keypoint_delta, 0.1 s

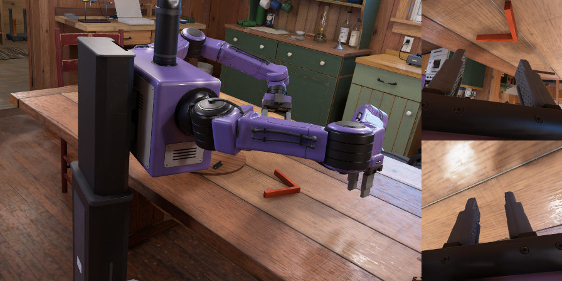R 491 540 1059, 13 99 3, -51 4 86, 36. L 283 491 1348, -1 69 -72, 100 1 0, 69. Base. Camera 639, 5 38 92, 99 -12 0

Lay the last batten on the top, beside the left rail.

R534498446507499498516500503 L500500500505500500496500500 B500500500
